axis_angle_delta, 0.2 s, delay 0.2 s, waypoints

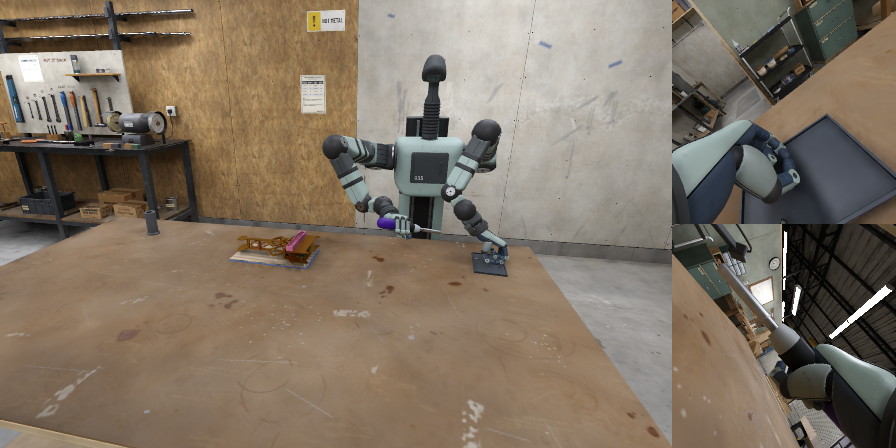R 555 -106 89, 71 11 -69, 61 38 69, 0, tips 29 53 87, 16 30 59, 4 30 58, -8 27 53. L 499 193 0, 26 3 -96, -3 -100 -4, 0, tips 15 -32 90, 16 -43 91, 5 -36 59, -8 -34 52. Base. Camera 1618 -159 526, -93 -14 -34, -14 99 0

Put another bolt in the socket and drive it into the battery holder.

right position: 0.0 0.1 0.0; rotation: -0.88 -0.05 0.46 0.6; thumb: -0.1 0.2 -0.1; index: 0.1 0.8 -1.2; middle: 0.0 0.8 -1.1; ring: 0.0 1.0 -0.7
left position: 0.0 -0.2 1.2; rotation: 0.03 0.05 -1.00 2.9; thumb: 0.1 -0.4 -0.2; index: 0.1 0.4 -0.2; middle: 0.0 0.0 -0.3; ring: 0.0 0.0 -0.3
base: 0.0 0.1 0.0
